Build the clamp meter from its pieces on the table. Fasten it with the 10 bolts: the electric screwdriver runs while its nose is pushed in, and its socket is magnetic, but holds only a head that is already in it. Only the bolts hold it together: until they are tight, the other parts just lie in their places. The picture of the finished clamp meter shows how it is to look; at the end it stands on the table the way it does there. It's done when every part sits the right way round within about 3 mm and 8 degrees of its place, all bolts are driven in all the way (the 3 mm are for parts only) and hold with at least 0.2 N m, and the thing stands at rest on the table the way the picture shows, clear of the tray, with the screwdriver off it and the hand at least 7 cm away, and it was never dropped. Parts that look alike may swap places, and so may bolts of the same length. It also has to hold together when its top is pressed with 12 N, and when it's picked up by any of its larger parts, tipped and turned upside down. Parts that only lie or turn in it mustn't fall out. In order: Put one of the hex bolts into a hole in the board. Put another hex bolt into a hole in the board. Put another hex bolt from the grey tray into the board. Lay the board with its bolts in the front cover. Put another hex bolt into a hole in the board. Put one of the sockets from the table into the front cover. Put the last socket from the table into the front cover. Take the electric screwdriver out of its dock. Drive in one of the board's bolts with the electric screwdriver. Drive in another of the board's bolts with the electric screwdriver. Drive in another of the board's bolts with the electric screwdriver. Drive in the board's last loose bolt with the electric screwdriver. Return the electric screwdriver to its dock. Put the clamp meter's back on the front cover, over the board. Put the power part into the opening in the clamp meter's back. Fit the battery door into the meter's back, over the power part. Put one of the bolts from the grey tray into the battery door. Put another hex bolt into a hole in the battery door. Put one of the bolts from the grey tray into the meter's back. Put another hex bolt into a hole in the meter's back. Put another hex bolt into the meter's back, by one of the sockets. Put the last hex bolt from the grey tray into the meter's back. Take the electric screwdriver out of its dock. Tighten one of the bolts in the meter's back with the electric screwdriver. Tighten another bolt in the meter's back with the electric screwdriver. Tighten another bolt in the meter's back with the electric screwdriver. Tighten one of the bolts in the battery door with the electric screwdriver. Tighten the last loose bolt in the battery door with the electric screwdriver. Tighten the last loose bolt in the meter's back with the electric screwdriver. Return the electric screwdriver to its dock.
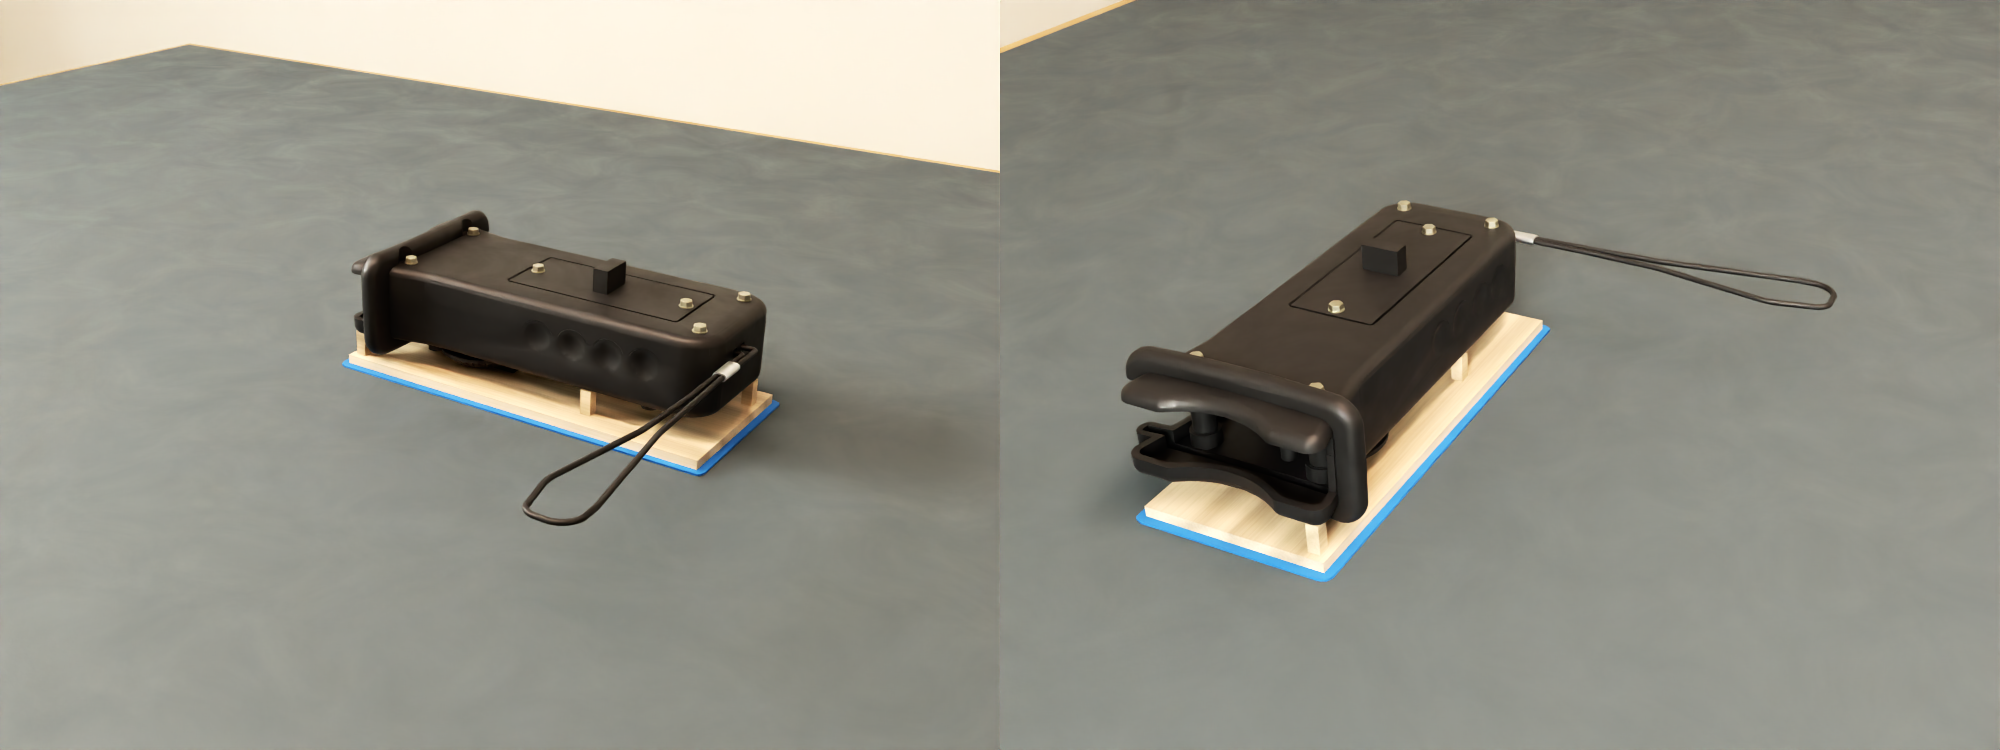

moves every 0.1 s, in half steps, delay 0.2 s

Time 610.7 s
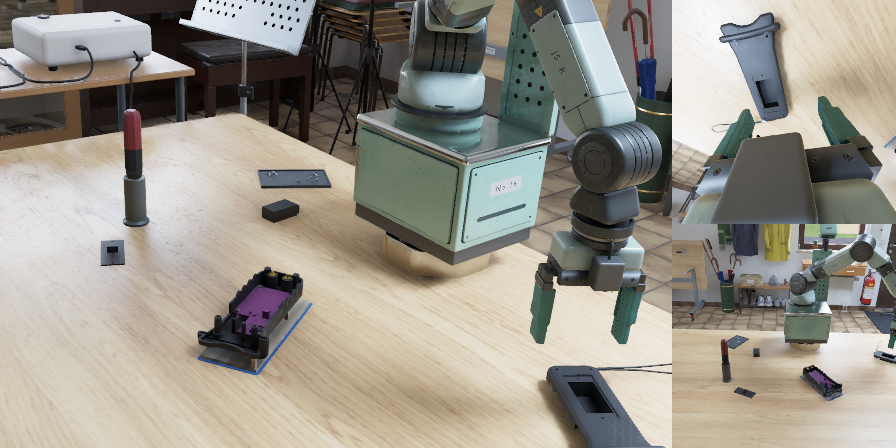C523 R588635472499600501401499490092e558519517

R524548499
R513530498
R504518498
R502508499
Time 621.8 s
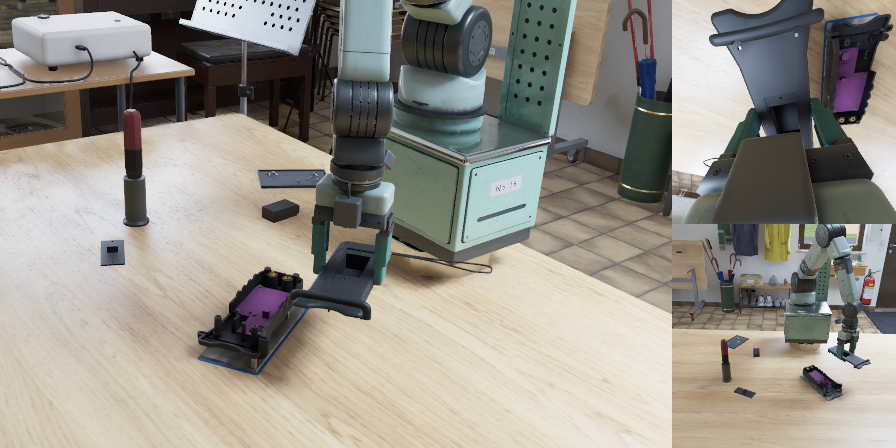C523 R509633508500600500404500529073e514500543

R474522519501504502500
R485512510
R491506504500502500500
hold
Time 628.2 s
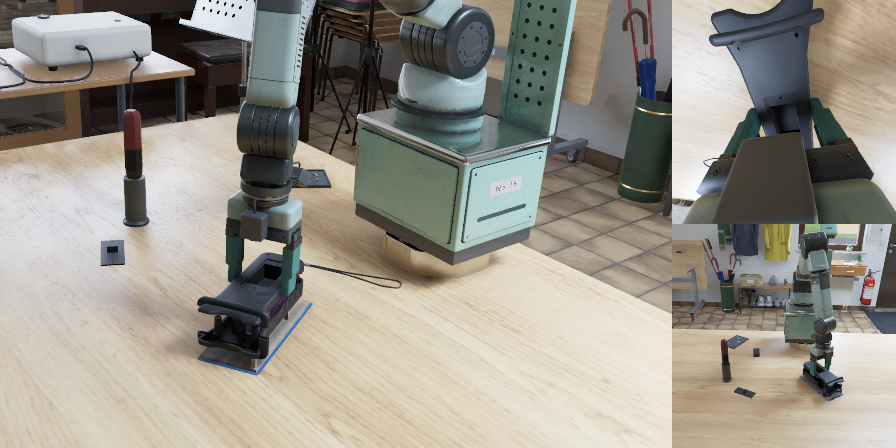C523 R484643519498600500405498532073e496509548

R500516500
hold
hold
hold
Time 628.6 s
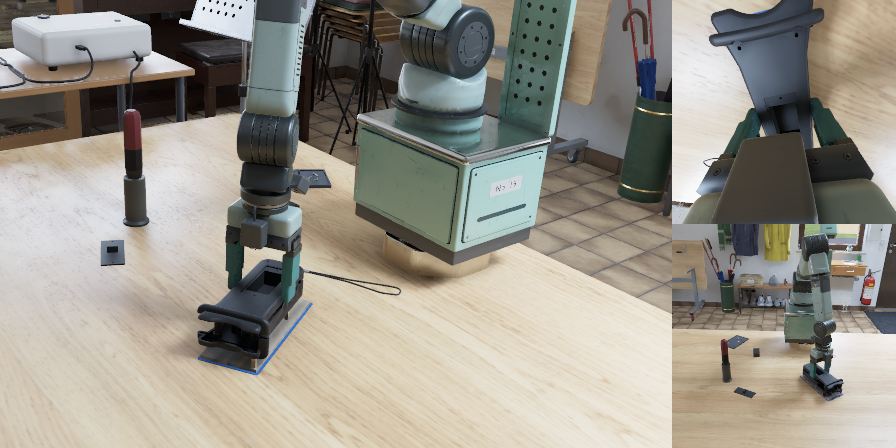C523 R484646519498600500405498532073e495512546

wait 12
R500502500
R500508500
R500512500
hold
hold
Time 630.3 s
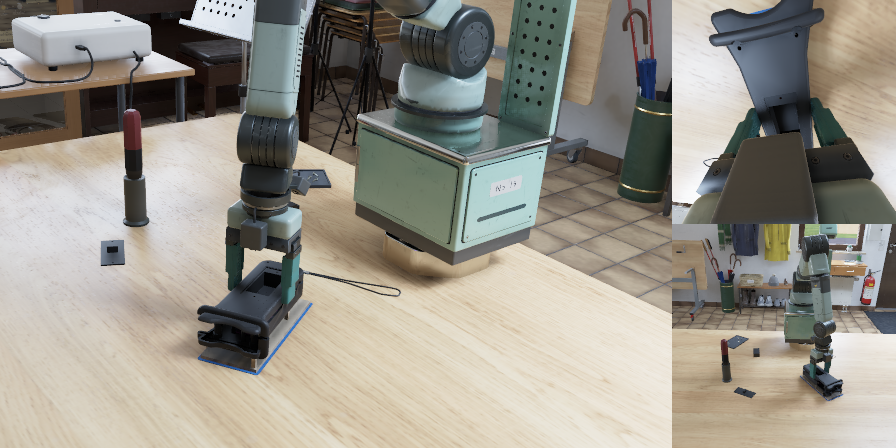C523 R484647519498600500405498532073e495513545

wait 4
R500502500500500500514
R500502500500500500513
hold
hold
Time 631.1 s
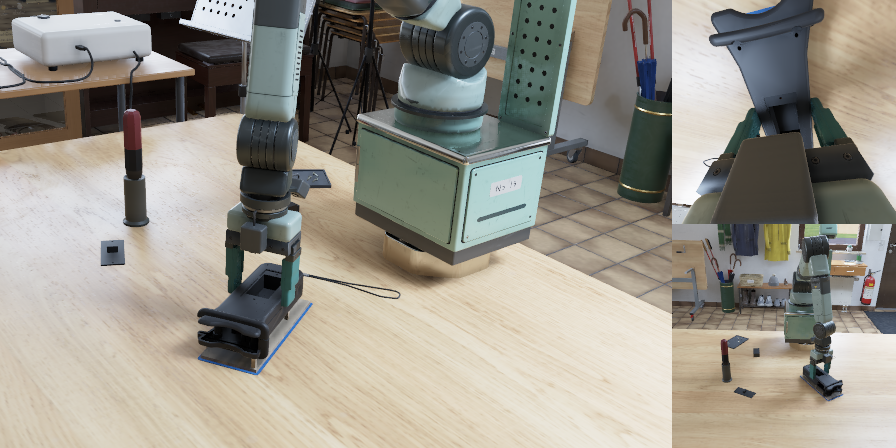C523 R484648519498600500405498532073e495513546

hold
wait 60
R500498500
R502496499
R500492500
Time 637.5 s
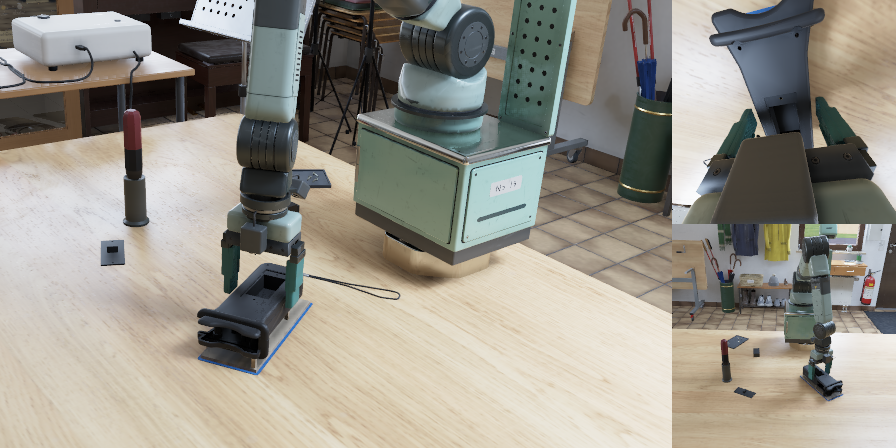C523 R484648519498600500405498532086e495513545

R499486498
R496482502
R496478506503502501500
R494472514503506501500
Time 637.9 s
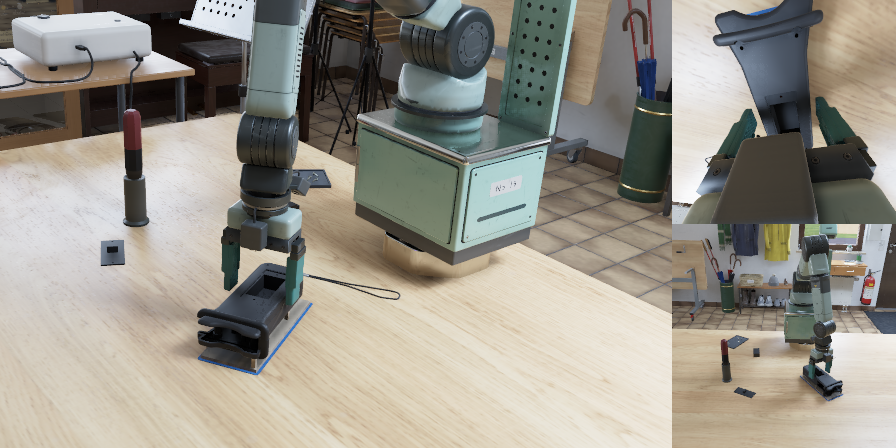C523 R484646519498600500405498532086e495511547

R487464524504512503500
R478460537505518502495
R471452550508526503500
R463448562510532502488
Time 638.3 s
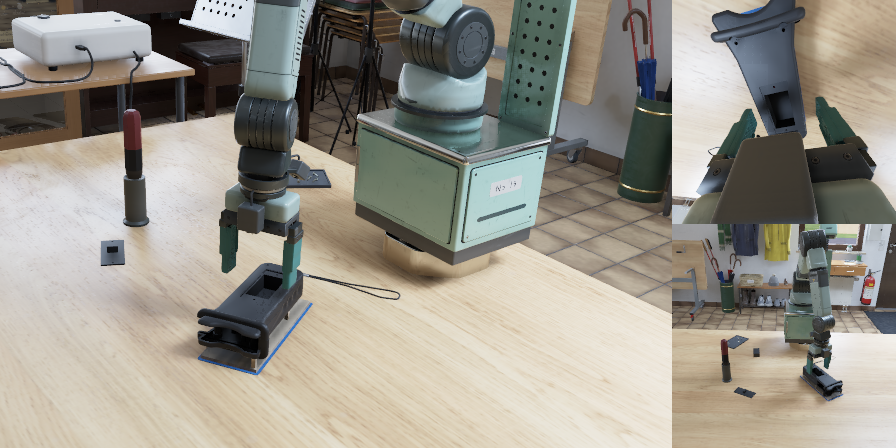C523 R481638524497600503409496540086e497505553

R461446575512538501500
R465452584513542498493
R469460588512548497500
R474470593510552493500
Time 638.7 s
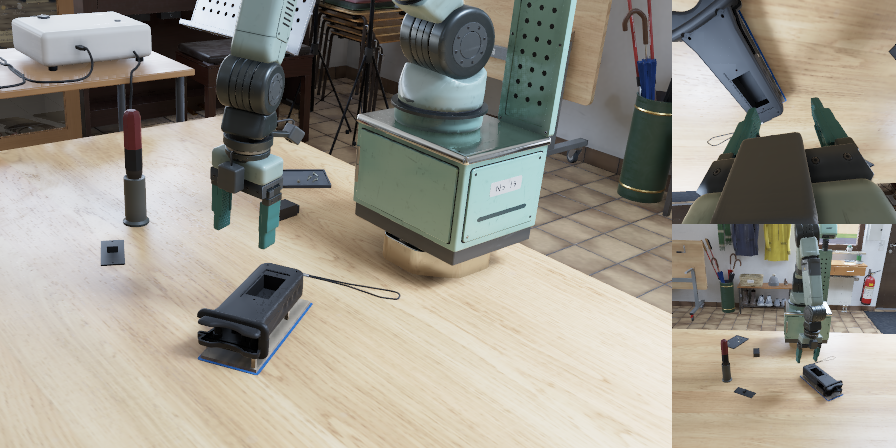C523 R474628537497599511420492560068e499497563

R481484594507554492500
R486492596505558491500
R491496600502562490500
R493498601500562491503
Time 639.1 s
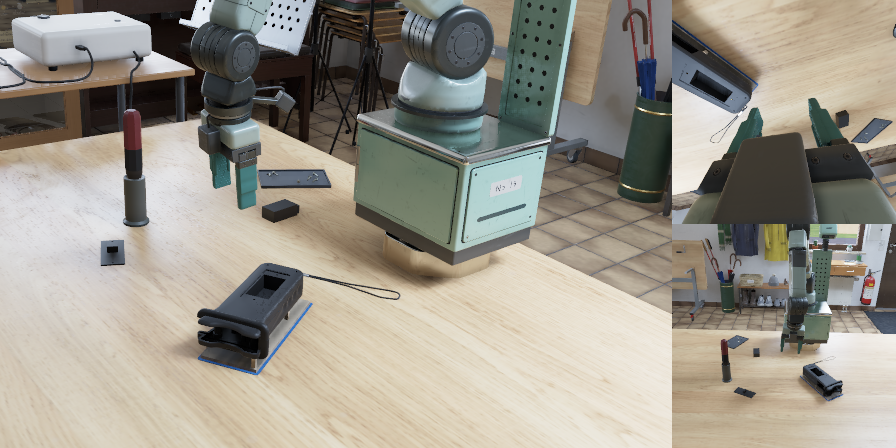C523 R469622557508598516449490585067e497494574

R500500598498560492500
R507500592497560495500
R513500591497560499500
R520504592497560504503
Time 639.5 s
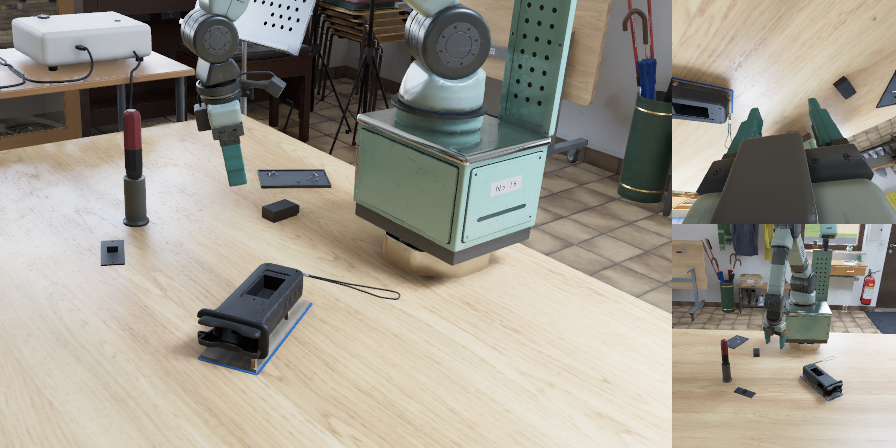C523 R468622579520598508492493599067e495493588

R525510588497554508503
R525520588500548513495
R523534584502542517500
R525548575503536516500
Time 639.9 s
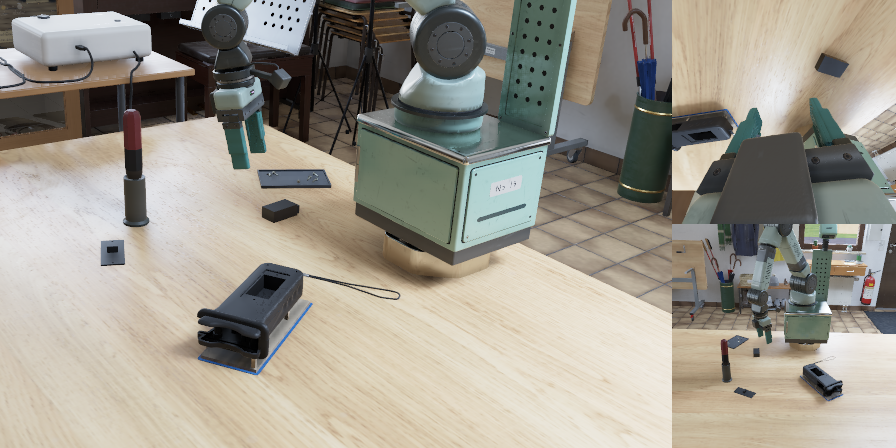C523 R473624599517598497535496594068e497491601

R528562567507532514500
R530570557505526511500
R530570548504522509500
R525562537505518506500
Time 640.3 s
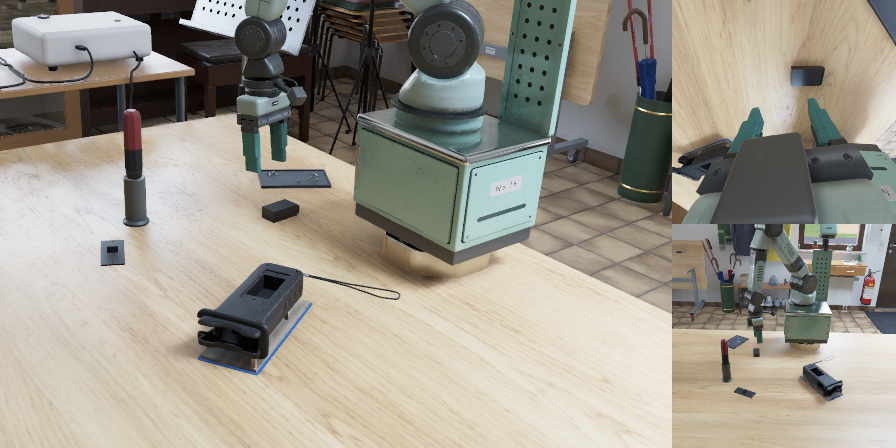C523 R479635614505600497559499581065e491498613

R518548523504512503500
R509534514501508502500
R502522508501504502500
R500512504
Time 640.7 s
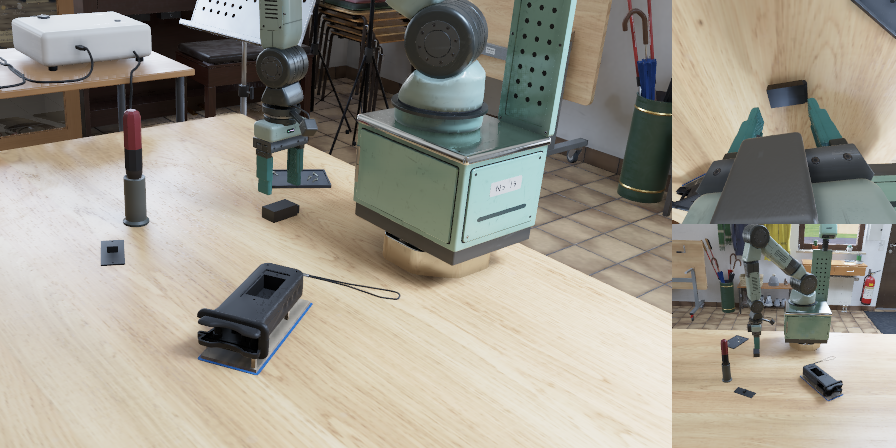C523 R484648621501600499568500573065e484508623

hold
R500500500
hold
hold
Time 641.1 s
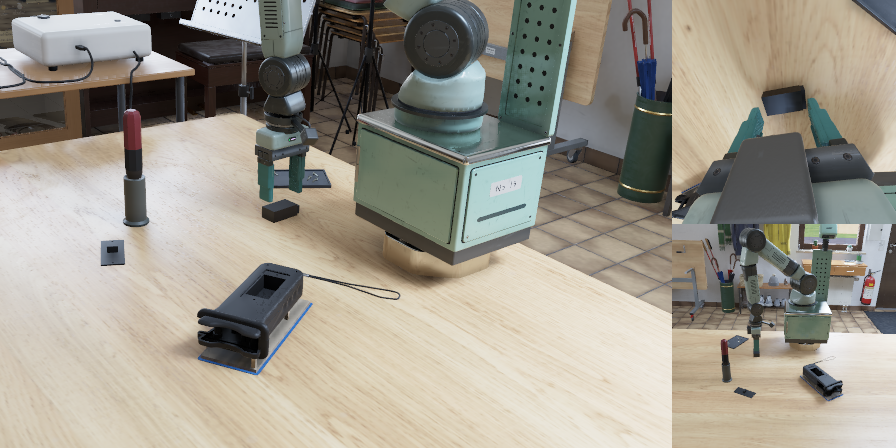C523 R484650622501600500569500573065e483510623

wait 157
R500504500
R500516500
R497530499
R499532498500502500500
R499518498
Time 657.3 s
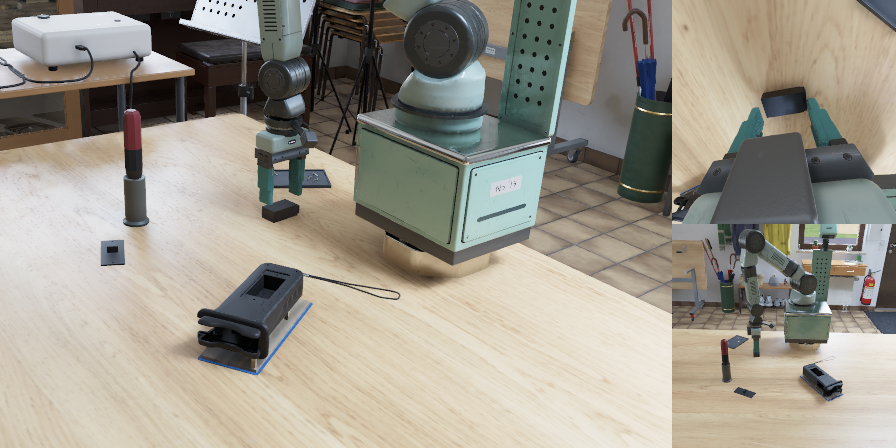C523 R483654622501600499569500573065e481513624

R500506500
hold
hold
hold
hold
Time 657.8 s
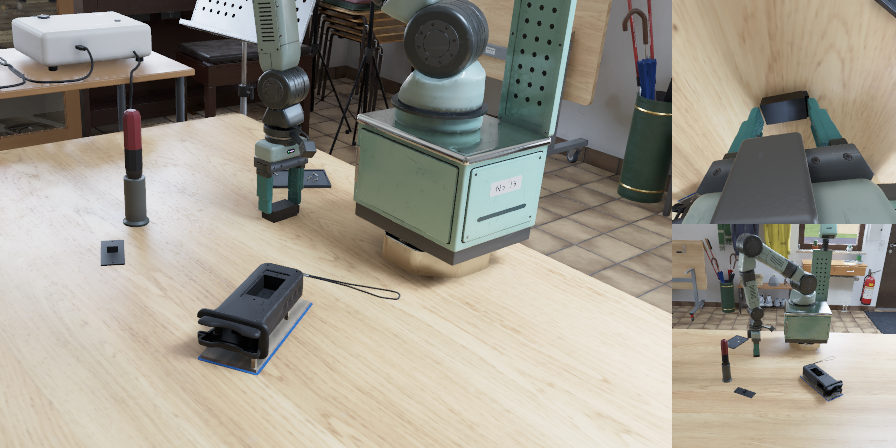C523 R483655622501600500569500572065e479516625

hold
hold
hold
hold
hold
hold
hold
hold
hold
hold
R500500500500500500460
R500500500500500500460
R500500500500500500460
R500500500500500500460
R500500500500500500490
R500500500500500500490
R500500500500500500490
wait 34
R500498500
R500496500
R500490500
R500484500
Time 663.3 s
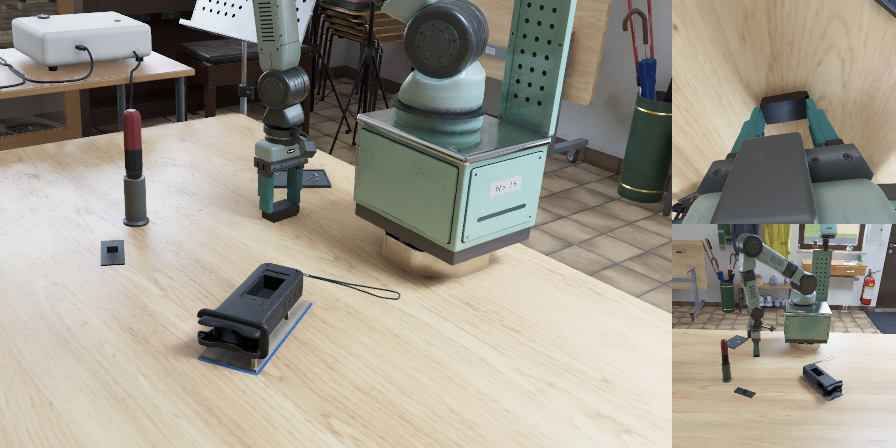C523 R483655622501600499569500572060e479515625

R497480499500498500500
R496472497500496500500
R494462492500490500500
R490448485500480500500
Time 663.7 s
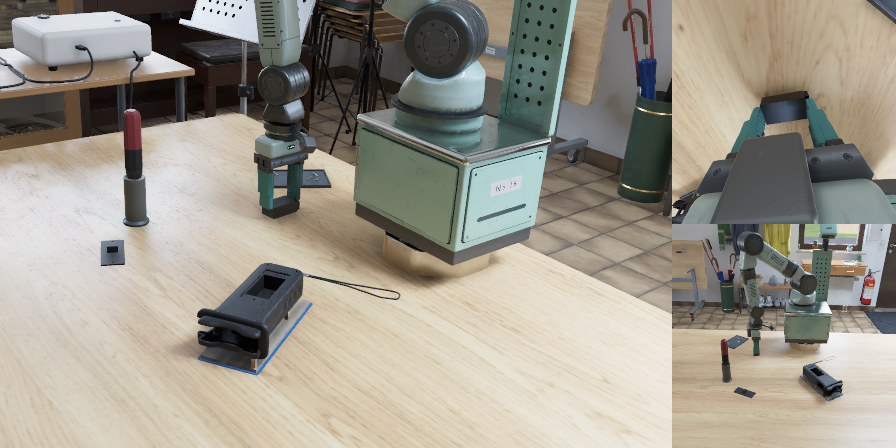C523 R483652621501600499569500573060e482511623

R485438478500470500500
R482426471500462500500
R481418465500452500500
R481414460500446500500
